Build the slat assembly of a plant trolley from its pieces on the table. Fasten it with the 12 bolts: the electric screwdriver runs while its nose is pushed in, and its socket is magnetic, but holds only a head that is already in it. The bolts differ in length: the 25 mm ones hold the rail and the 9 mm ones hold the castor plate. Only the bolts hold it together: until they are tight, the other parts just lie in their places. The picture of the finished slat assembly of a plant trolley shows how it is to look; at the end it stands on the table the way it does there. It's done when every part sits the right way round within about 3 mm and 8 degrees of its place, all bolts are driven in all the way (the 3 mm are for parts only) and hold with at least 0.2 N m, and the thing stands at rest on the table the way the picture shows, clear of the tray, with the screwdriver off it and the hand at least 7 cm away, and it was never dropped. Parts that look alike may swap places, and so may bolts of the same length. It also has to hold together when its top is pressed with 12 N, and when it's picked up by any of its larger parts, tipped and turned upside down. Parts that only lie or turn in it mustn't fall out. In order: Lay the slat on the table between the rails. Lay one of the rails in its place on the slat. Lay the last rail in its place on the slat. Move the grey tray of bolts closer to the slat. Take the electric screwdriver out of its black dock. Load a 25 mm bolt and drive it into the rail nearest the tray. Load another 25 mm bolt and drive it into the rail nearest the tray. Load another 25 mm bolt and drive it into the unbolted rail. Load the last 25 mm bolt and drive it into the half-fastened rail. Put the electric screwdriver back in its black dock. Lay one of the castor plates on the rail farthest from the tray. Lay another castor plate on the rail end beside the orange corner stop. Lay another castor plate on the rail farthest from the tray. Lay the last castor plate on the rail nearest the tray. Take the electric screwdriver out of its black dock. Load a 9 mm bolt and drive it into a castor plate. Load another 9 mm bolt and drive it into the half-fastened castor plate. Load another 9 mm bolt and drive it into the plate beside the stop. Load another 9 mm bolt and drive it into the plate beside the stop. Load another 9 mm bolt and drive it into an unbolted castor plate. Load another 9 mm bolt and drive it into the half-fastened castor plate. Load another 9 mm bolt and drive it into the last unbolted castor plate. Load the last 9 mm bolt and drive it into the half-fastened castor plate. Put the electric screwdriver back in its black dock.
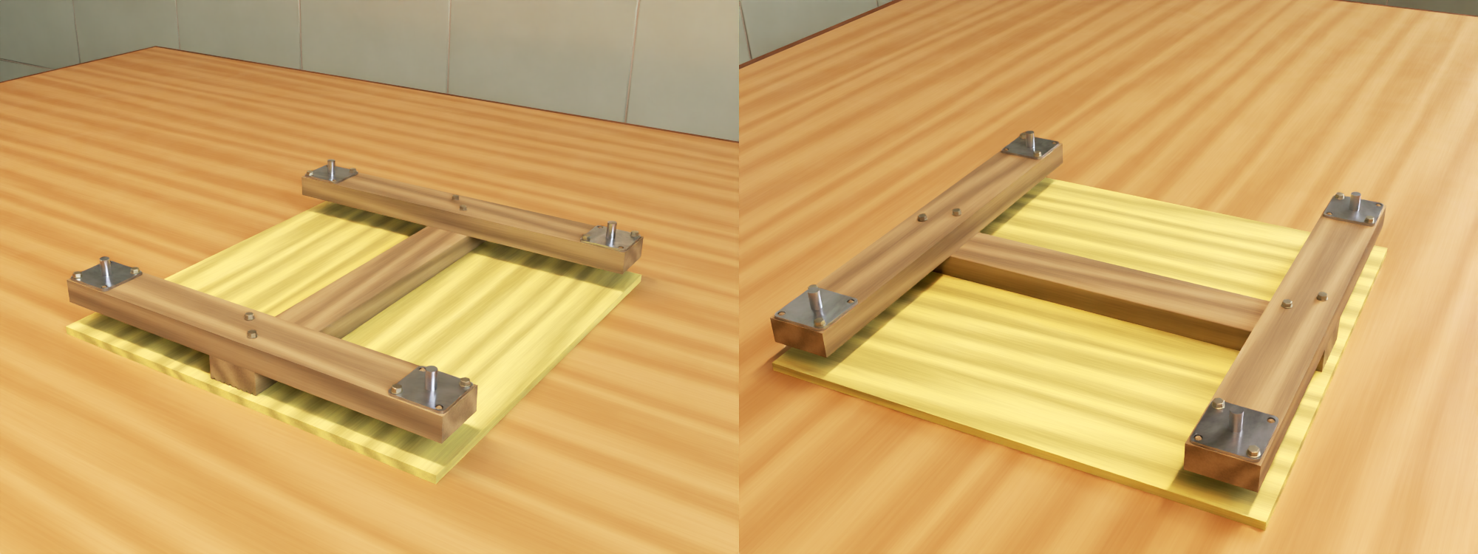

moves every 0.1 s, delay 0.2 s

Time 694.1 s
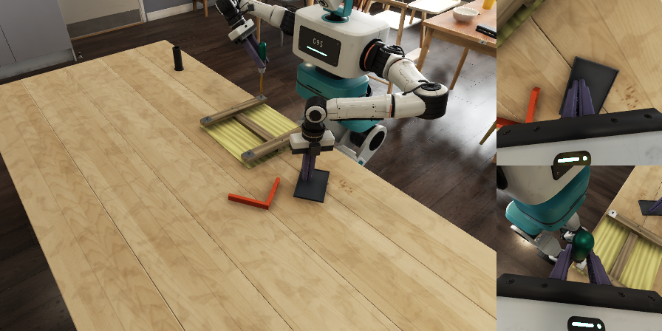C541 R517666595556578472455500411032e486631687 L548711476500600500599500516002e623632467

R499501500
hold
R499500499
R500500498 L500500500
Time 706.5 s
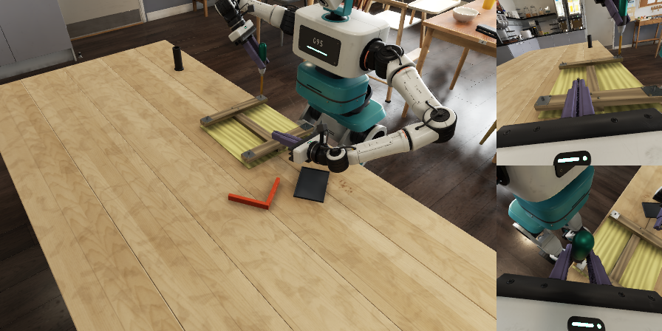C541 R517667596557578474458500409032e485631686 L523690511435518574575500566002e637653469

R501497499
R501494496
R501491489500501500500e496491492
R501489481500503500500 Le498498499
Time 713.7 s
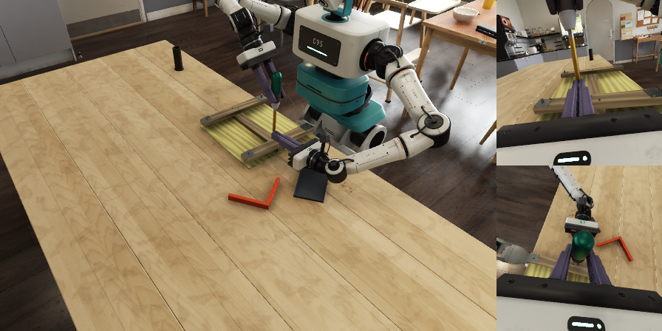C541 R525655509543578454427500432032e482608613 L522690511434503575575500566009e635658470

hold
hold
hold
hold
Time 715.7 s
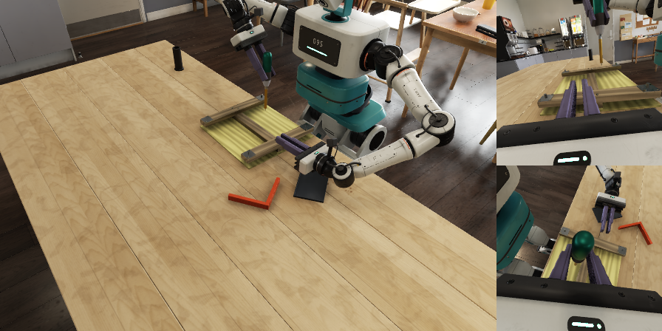C541 R519657552546578458434499425032e476613653 L527690506434503575575500566013e638657470

R496506546500496500500
R497507541500496500500
R498508534501497500500
R498509525501498500500
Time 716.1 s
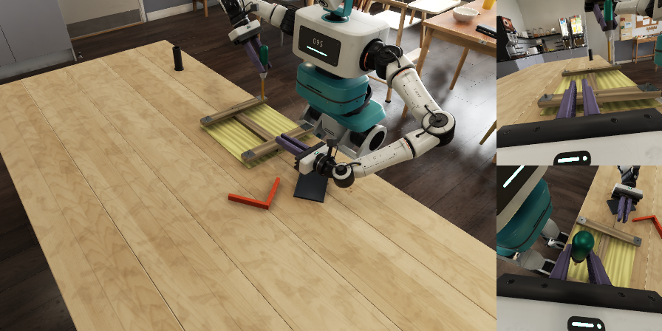C541 R517660575549578460437499422032e481624677 L527690506434503575575501566013e638657470

R498507515
R499505508
R500502503500499500500
R500500501
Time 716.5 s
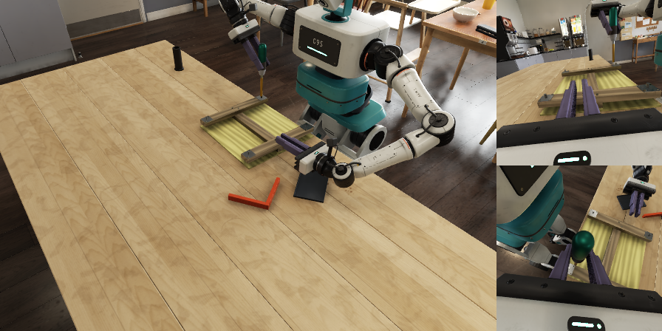C541 R516664585550578462439500421032e484628684 L527690506434503575575500566013e638657470

hold
hold
hold
hold
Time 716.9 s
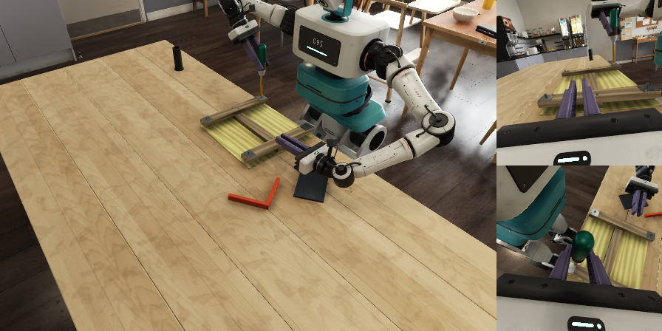C541 R516664585550578462440500420032e484628684 L527690506434503575575500566013e638657470

hold
hold
hold
hold
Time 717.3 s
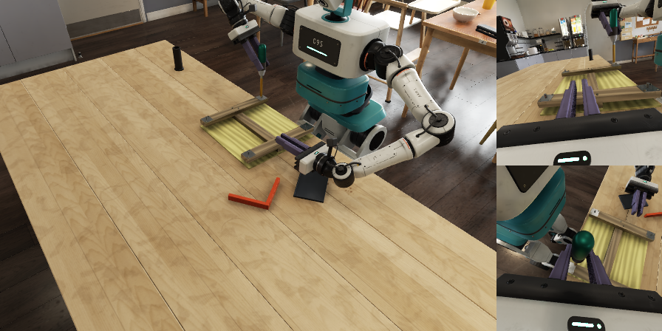C541 R516664585550578462440500420032e484628684 L527690506434503575575501566013e638657470

hold
hold
hold
hold
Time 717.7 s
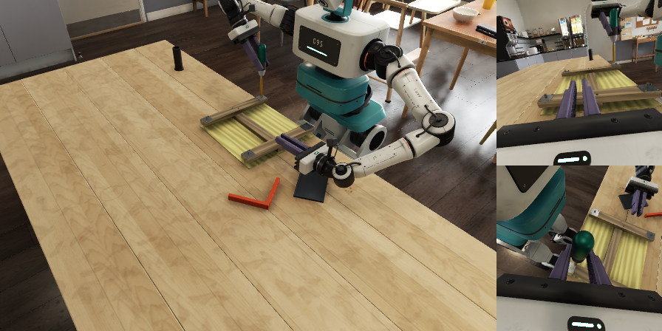C541 R516664585550578462440500420032e484628684 L527690506434503575575501566013e638657470

hold
hold
hold
hold
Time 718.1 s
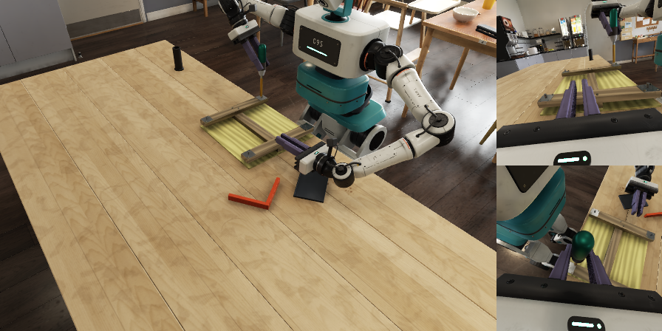C541 R516664585550578462440500420032e484628684 L527690506434503575575500566013e638657470

hold
hold
hold
hold
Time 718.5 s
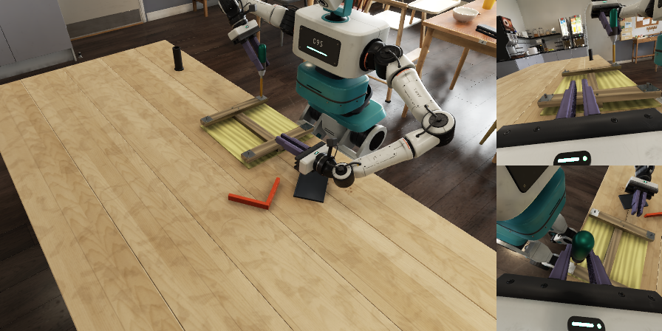C541 R516664585550578462440500420032e484628684 L527690506434503575575500566013e638657470

R500502501
R499505501
R499505501
R499503501
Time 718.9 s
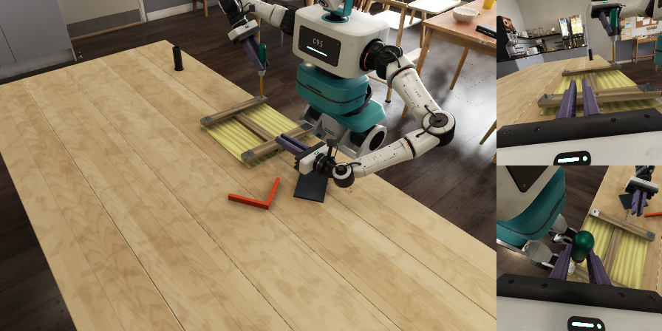C541 R516665585550578462440500420032e485628684 L527690506434503575575501566013e638657470

R499502501
R499501500
hold
R501500500
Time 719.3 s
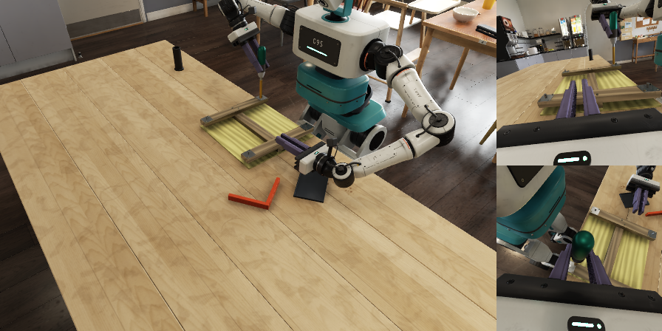C541 R516667585550578462440500420032e485629685 L527690506434503575575501566013e638657470

R502501500
hold
R500501501
R498499501
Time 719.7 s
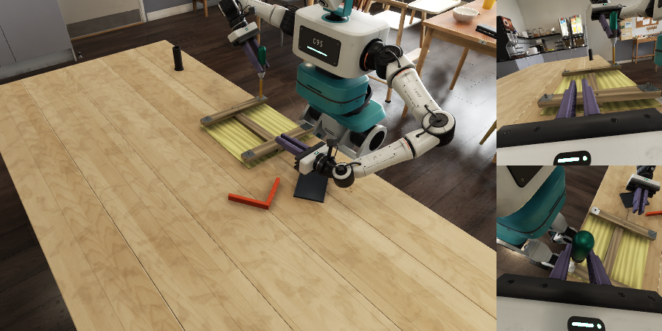C541 R516667585550578462440499420032e485629685 L527690506434503575575501566013e638657470

hold
R498499500
R498499499
R499499498
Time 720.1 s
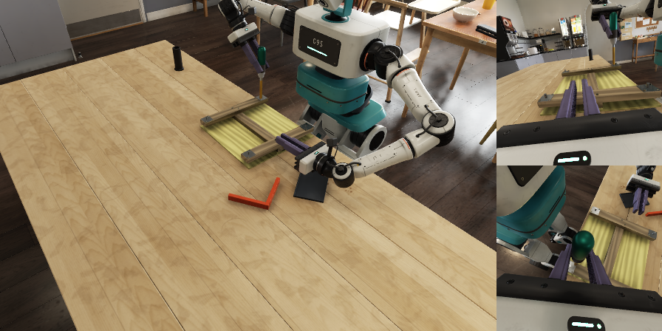C541 R516667586550578462440500420032e485629685 L527690506434503575575500566013e638657470

R500500499501500501500
hold
hold
hold
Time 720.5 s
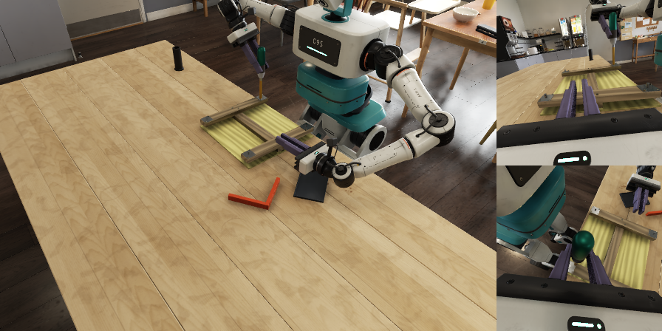C541 R516667585550578463440500420032e484629684 L527690506434503575575501566013e638657470

hold
hold
hold
R500500501
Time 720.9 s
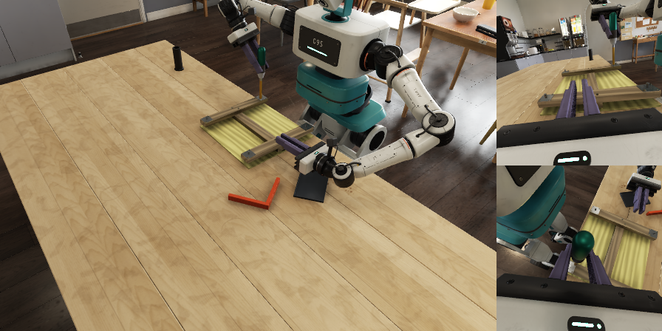C541 R516667585550578463440500420032e484629684 L527690506434503575575501566013e638657470

R499501501
R499502501
R500503501
R501504501
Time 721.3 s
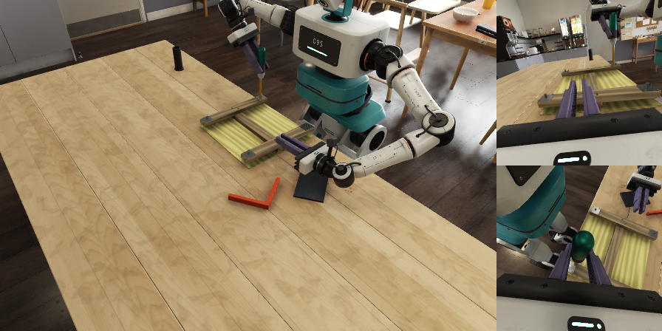C541 R516667585550578463440500420032e484629684 L527690506434503575575501566013e638657470

R500505502
R500505501
R499504501
R500504500
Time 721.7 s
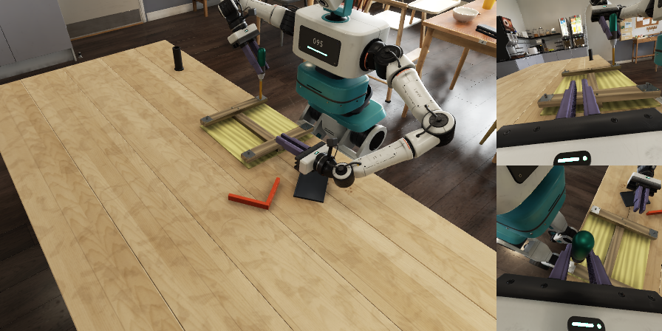C541 R516668585550578462440500420032e485630685 L527690506434503575575501566013e638657470

hold
R501504500
R501504501
R502504502
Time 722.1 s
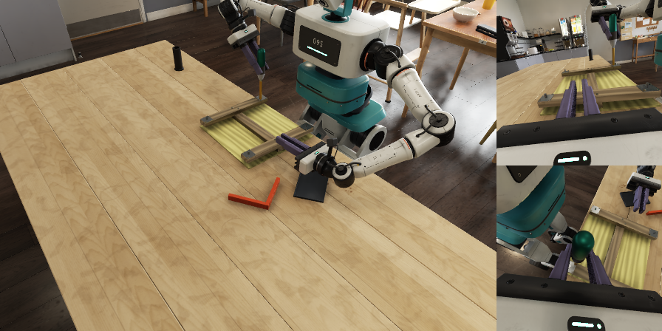C541 R516668585550578462440500420032e485630685 L527690506434503575575501566013e638657470

R501503503
hold
R500504503501500500500
hold
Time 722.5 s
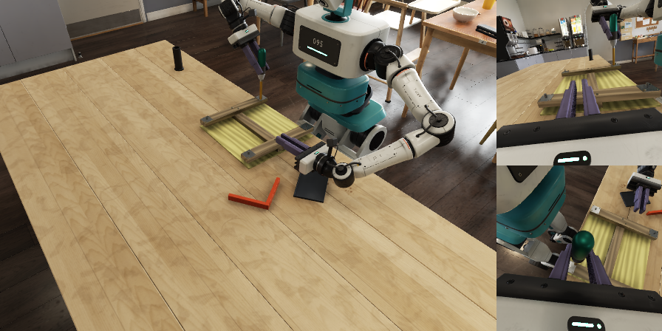C541 R516668585550578462440499420032e485630685 L527690506434503575575501566013e638657470

R498504502
R498504501
R498505500
R499505499
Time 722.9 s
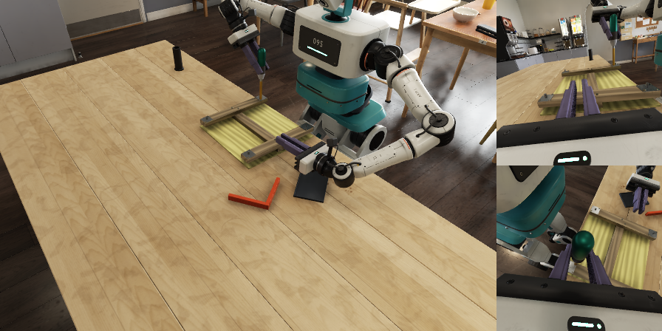C541 R516669586551577461440499420032e485630686 L527690506434503575575501566013e638657470

R500504499
R501504500
R502504501
hold
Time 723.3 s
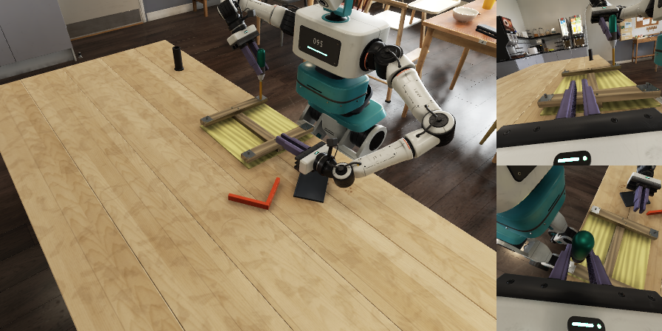C541 R516669585551577462440500420032e485630685 L527690506434503575575501566013e638657470

hold
R500504501
hold
hold
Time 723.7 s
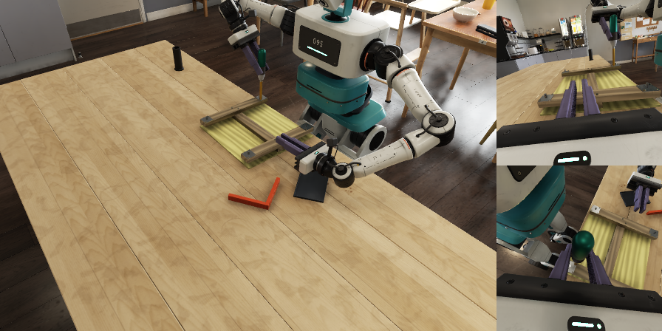C541 R516669585550578462440499420032e485630685 L527690506434503575575501566013e638657470

hold
hold
R500505500
hold
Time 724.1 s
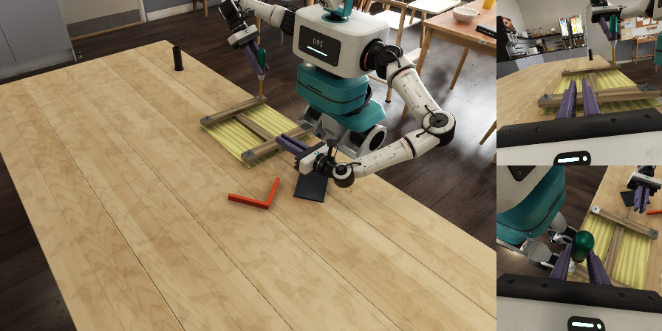C541 R516669586550578461440499420032e485630685 L527690506434503575575501566013e638657470

hold
R500504501
hold
R500505501
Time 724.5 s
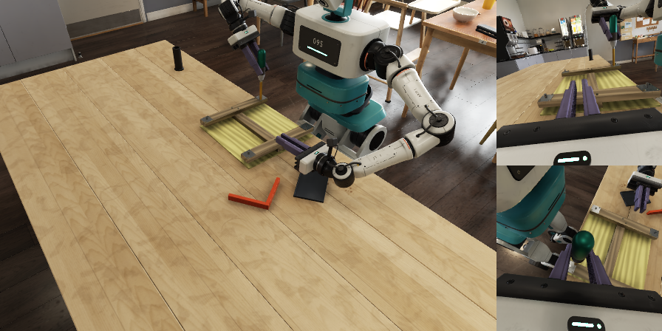C541 R516669585550578462440500420032e485630685 L527690506434503575575501566013e638657470

hold
hold
R501505501
hold
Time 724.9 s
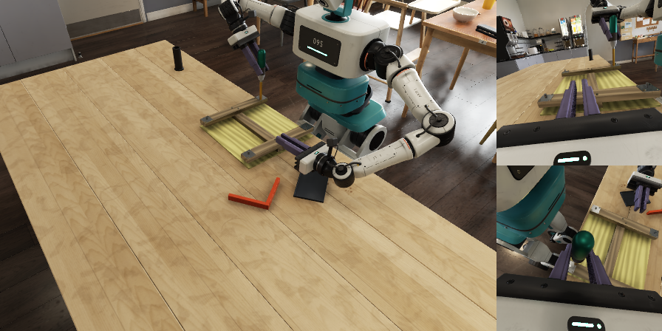C541 R516670586550578461440499420032e485630685 L527690506434503575575501566013e638657470

hold
R500505501
hold
hold
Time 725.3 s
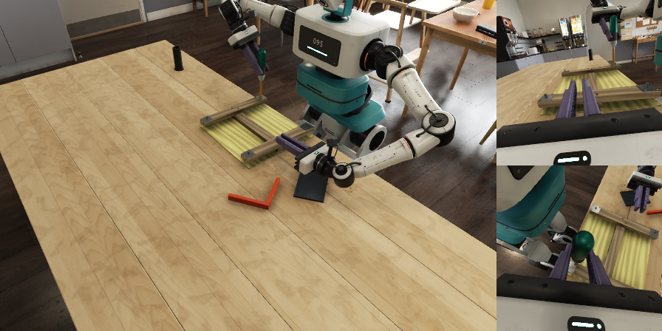C541 R516670586550578461440499420032e485630685 L527690506434503575575501566013e638657470

hold
hold
hold
hold
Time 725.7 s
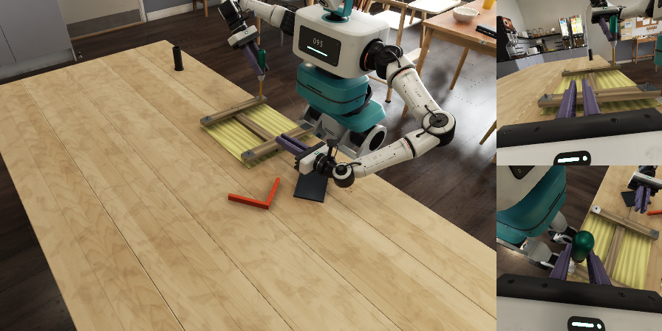C541 R516670586550578462440499420032e485630685 L527690506434503575575501566013e638657470

hold
hold
hold
hold
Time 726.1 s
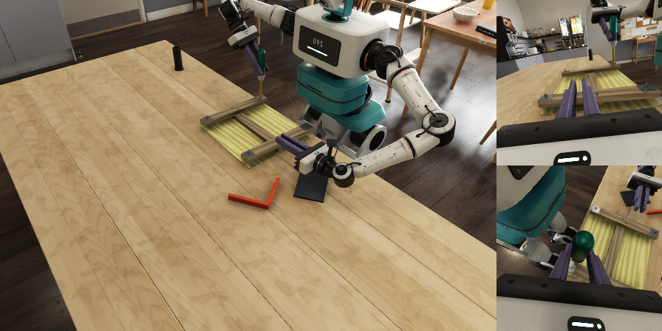C541 R516670586550578461440499420032e485630685 L527690506434503575575501566013e638657470

hold
hold
hold
hold
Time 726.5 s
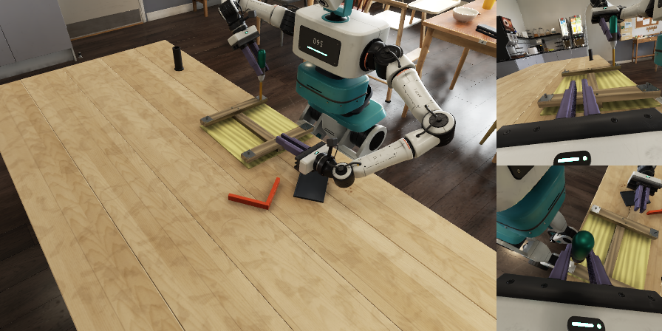C541 R516670586550578461440499420032e485630685 L527690506434503575575501566013e638657470

hold
R500502501501498500500
R500500500501497500500
R500499500501497501500
